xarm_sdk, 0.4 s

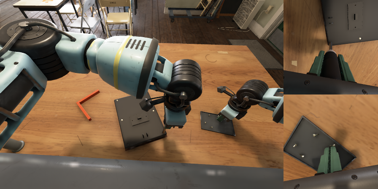R 450 -366 16, -1 -1 -100, 66 -75 0, 2. L 363 -80 154, -1 0 -100, 100 0 -1, 31. Base. Head 3 54. Camera 181 4 556, 59 3 -81, 5 -100 0
right.set_servo_cartesian([450.2, -366.5, 15.7, -180.0, 0.6, 41.7])
right.set_gripper_position(19)
left.set_servo_cartesian([362.7, -79.7, 153.6, -179.6, 0.0, 90.1])
left.set_gripper_position(237)
base.move(0.0, 0.0, 0.0)
head.move(2.9, 53.9)

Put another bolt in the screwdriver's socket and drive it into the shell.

right.set_servo_cartesian([450.2, -366.6, 15.6, -180.0, 0.7, 41.6])
right.set_gripper_position(48)
left.set_servo_cartesian([358.0, -78.4, 154.4, -180.0, -0.1, 90.1])
left.set_gripper_position(5)
base.move(0.1, -0.1, 0.0)
